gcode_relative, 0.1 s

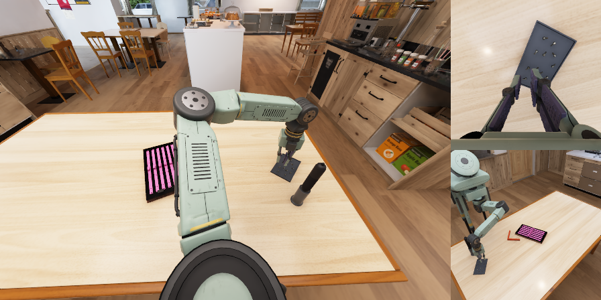R 674 -273 70, 1 1 -100, -28 -96 -1, 18. Base. Head -2 45. Camera 237 -3 576, 71 -2 -71, -4 -100 0

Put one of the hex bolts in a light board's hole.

G91 G1 X-2.0 Y0.1 Z-2.7 A-0.2 B-0.1 C7.5 S18.1
